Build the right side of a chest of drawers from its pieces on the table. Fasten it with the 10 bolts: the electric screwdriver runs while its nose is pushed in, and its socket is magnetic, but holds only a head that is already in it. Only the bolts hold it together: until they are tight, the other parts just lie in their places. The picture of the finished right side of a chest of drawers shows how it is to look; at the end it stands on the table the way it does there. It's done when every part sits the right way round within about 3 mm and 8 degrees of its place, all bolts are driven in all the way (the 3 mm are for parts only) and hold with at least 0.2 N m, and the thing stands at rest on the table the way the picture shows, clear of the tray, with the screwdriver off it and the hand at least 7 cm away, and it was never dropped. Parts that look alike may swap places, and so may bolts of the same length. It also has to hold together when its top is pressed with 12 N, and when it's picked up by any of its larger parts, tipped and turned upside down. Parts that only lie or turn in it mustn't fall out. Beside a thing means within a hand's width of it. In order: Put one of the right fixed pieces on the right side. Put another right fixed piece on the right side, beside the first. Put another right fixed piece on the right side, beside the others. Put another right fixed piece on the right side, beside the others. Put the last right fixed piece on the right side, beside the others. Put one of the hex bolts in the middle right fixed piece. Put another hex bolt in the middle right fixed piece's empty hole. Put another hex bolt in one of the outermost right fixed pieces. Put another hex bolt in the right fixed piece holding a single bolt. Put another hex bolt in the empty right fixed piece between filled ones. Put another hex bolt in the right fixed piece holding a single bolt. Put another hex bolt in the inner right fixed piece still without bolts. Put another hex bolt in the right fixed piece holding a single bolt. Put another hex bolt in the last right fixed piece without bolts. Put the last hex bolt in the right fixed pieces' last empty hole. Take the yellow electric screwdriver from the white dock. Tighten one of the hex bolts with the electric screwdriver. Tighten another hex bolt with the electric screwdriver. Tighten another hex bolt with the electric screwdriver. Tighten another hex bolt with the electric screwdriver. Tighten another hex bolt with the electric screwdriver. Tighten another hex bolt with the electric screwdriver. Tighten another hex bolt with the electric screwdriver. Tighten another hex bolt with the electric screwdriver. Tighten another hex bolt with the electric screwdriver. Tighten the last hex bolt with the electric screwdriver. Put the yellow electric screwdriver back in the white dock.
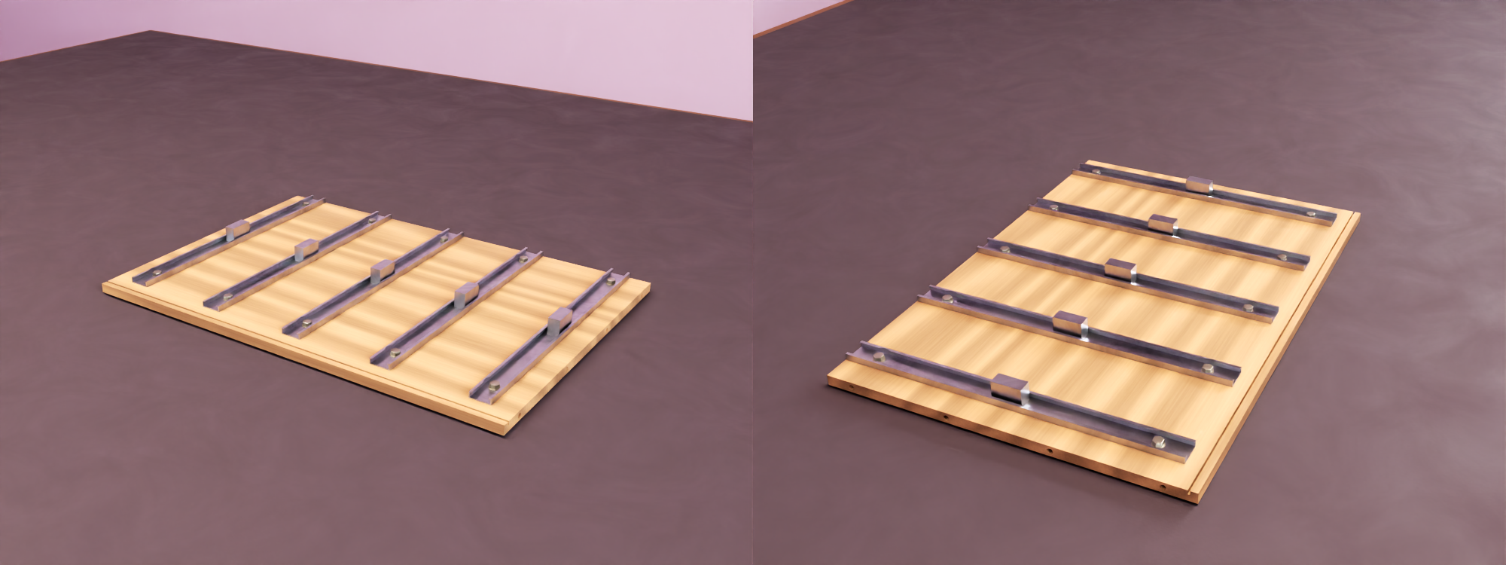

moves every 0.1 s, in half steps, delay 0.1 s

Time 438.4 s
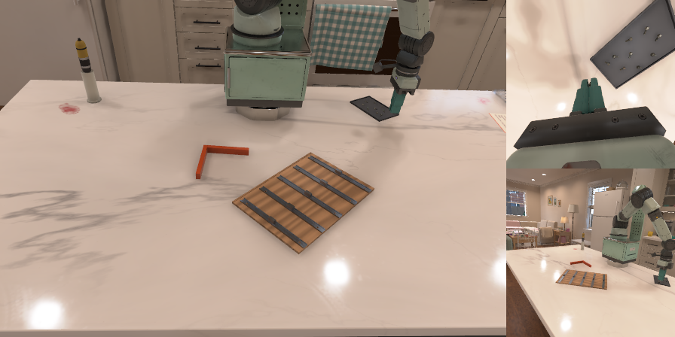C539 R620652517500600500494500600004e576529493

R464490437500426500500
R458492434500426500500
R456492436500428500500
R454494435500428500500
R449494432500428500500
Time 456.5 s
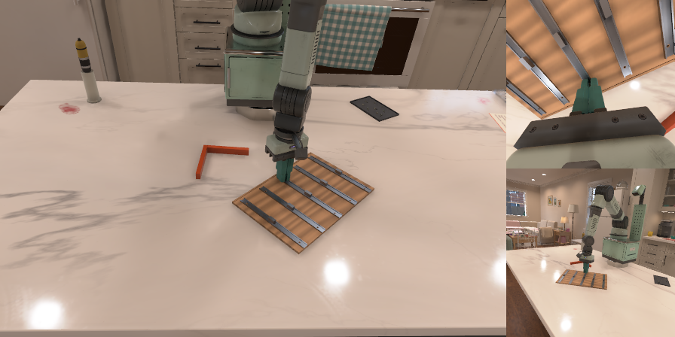C539 R526661438500600500410500456004e529524461

R498500500
R498498500
hold
R500496500
hold
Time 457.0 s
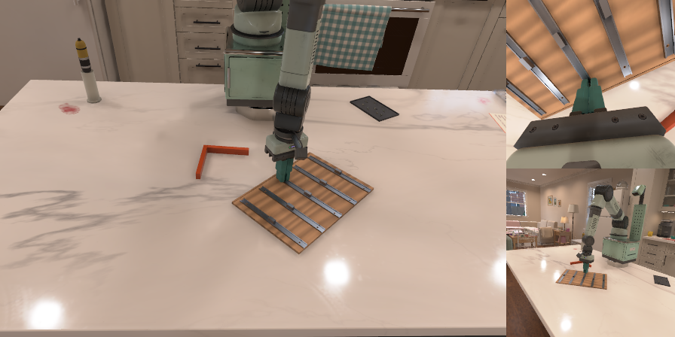C539 R525661437500600500410500456004e528524461

hold
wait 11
R500498500500500500508
R500500500
R500502500
R500502500
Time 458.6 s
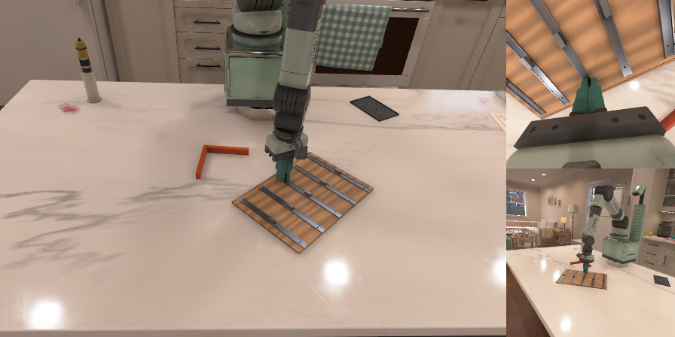C539 R525660437500600500411500455005e528523461

R500502500500500500515
R500502500500500500507
R500500500500500500497
R500500500500500500497
hold
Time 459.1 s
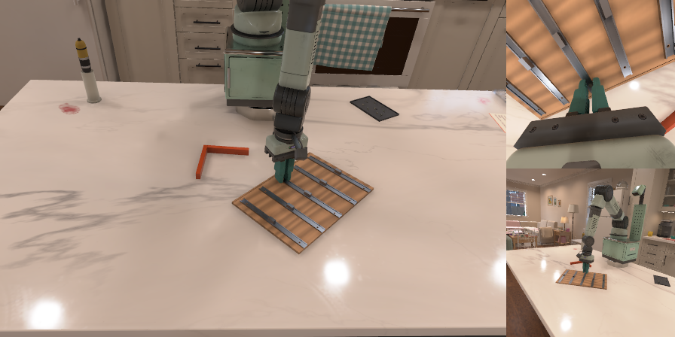C539 R525661437500600500411500455012e528524461

hold
hold
hold
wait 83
Re512500502
Re521502506
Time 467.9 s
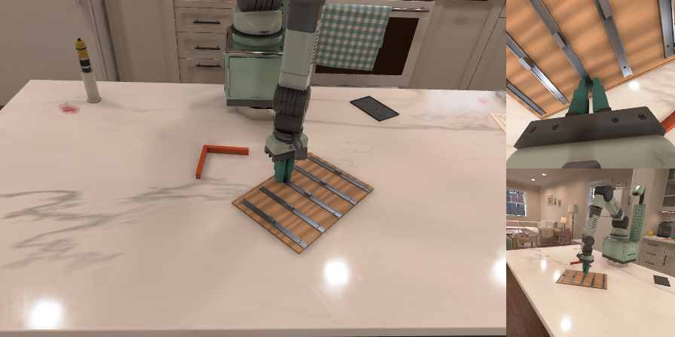C539 R525661437500600500411500455013e528524461

Re523502507
Re525504507
Re527504508
R502496500
R504490501
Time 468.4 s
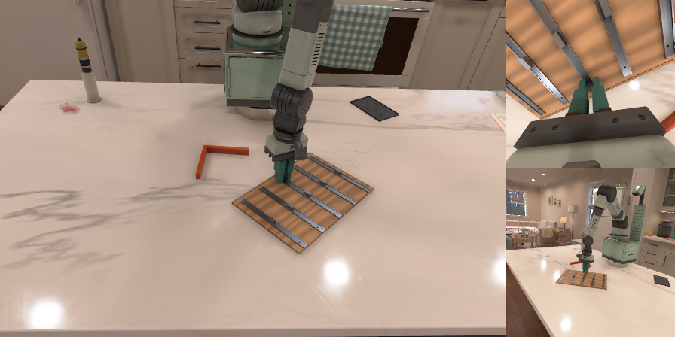C539 R525661438500600500411500455013e534525462

R510482502498494498500
R518476504498484498500
R536474505497470495500
R557472510493456493500
R575474513490446490500
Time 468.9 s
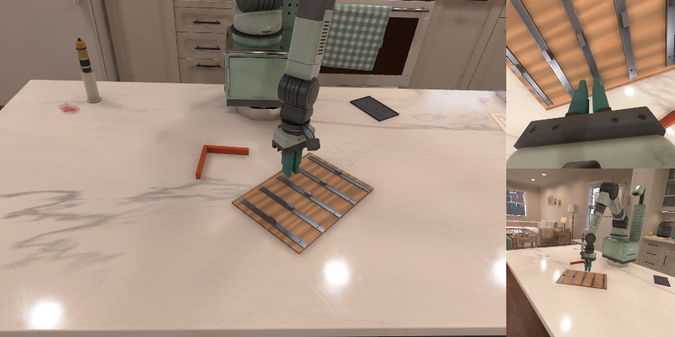C539 R531655438503600498419501441013e535520465

R584480517488438489500
R590484521486432491500
R593486525486432491500
R590488531484434490500
R587490534481436492500
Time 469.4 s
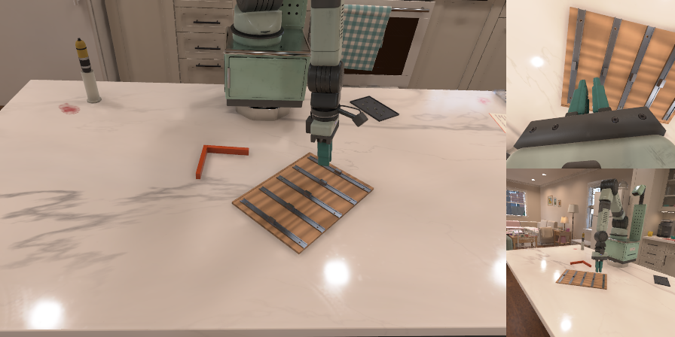C539 R555650444515598491466496406013e532514468

R589492543479436494500
R588496549479438494500
R587496555478438496500
R582496556476440497500
R578496565474440497500
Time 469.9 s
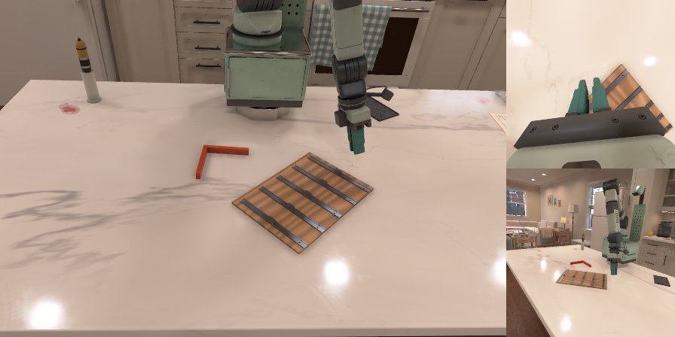C539 R579648456527595484524477406013e535515469

R571496572474442497500
R567496579472442498500
R561496580471444500500
R556498587469446502500
R554498595467444501500e586504579
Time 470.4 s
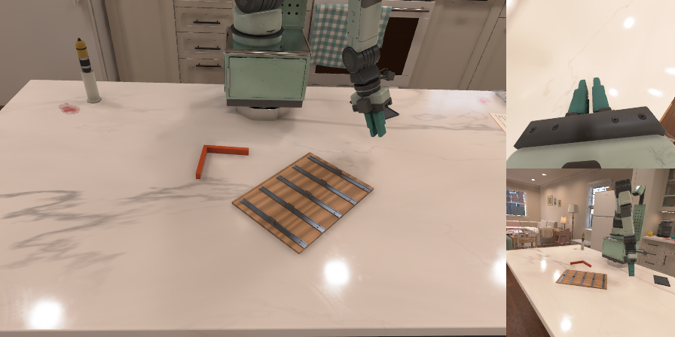C539 R597647476539589477567456441013e552516478

R546500593467446501500
R537500589465446503500
R532502590462446504500
R530504592462448504500
R523504597460448506500
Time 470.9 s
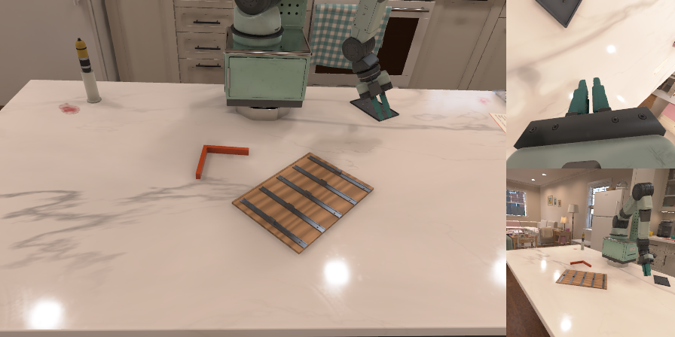C539 R609647502549582471585448498013e573519501

R516504601458448506500
R508506602458450506500
R502512607453450509500
R499516604451452508500
R495518601451452508500e508542651
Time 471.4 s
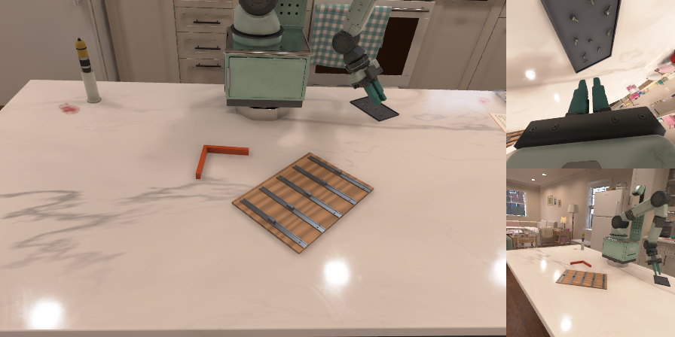C539 R612650529559573465575466556013e587525535

R491520592455456509500
R490520580460464508500e498542589
R493518556470474506500e504538538
R494514538481484504500e508530512
R498508520491492502500
